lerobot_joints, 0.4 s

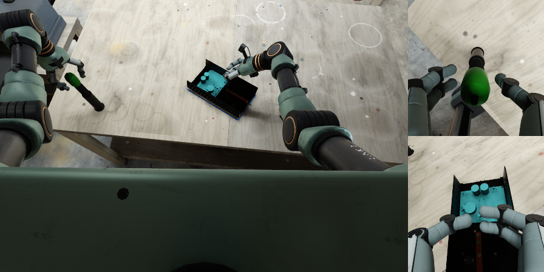R joints 37 0 42 46 -65 23, 661 -89 148, 28 65 -70, 82 -55 -17, 9, tips 0 -14 129, 12 12 131, -12 12 131. L joints 40 28 49 19 -93 117, 575 506 201, -1 3 -100, 71 -71 -3, 56, tips 0 37 146, 12 -36 146, -12 -36 146. Torso joints 855. Base. Camera 111 2 830, 36 0 -93, 1 -100 0
{"right_j1.pos": 37.0, "right_j2.pos": 0.4, "right_j3.pos": 41.6, "right_j4.pos": 46.2, "right_j5.pos": -65.4, "right_j6.pos": 22.6, "right_grip.pos": 7, "right_thumb_x.pos": 0.0, "right_thumb_y.pos": -13.5, "right_thumb_z.pos": 129.4, "right_index_x.pos": 11.5, "right_index_y.pos": 12.3, "right_index_z.pos": 130.5, "right_middle_x.pos": -11.5, "right_middle_y.pos": 12.1, "right_middle_z.pos": 130.6, "left_j1.pos": 40.5, "left_j2.pos": 28.2, "left_j3.pos": 49.2, "left_j4.pos": 19.0, "left_j5.pos": -92.8, "left_j6.pos": 117.0, "left_grip.pos": 44, "left_thumb_x.pos": 0.0, "left_thumb_y.pos": 37.0, "left_thumb_z.pos": 145.6, "left_index_x.pos": 11.5, "left_index_y.pos": -35.9, "left_index_z.pos": 146.4, "left_middle_x.pos": -11.5, "left_middle_y.pos": -36.0, "left_middle_z.pos": 146.2, "t1.pos": 855.0, "forward.pos": 0.0, "left.pos": 0.0, "turn_left.pos": 0.0}

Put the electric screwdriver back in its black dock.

{"right_j1.pos": 37.0, "right_j2.pos": 0.4, "right_j3.pos": 41.6, "right_j4.pos": 46.2, "right_j5.pos": -65.4, "right_j6.pos": 22.6, "right_grip.pos": 7, "right_thumb_x.pos": 0.0, "right_thumb_y.pos": -12.9, "right_thumb_z.pos": 129.3, "right_index_x.pos": 11.5, "right_index_y.pos": 11.9, "right_index_z.pos": 130.7, "right_middle_x.pos": -11.5, "right_middle_y.pos": 11.9, "right_middle_z.pos": 130.7, "left_j1.pos": 41.4, "left_j2.pos": 30.8, "left_j3.pos": 60.0, "left_j4.pos": 21.3, "left_j5.pos": -104.6, "left_j6.pos": 119.2, "left_grip.pos": 44, "left_thumb_x.pos": 0.0, "left_thumb_y.pos": 36.7, "left_thumb_z.pos": 145.6, "left_index_x.pos": 11.5, "left_index_y.pos": -36.5, "left_index_z.pos": 146.1, "left_middle_x.pos": -11.5, "left_middle_y.pos": -36.9, "left_middle_z.pos": 146.8, "t1.pos": 855.0, "forward.pos": 0.0, "left.pos": -0.1, "turn_left.pos": 0.0}
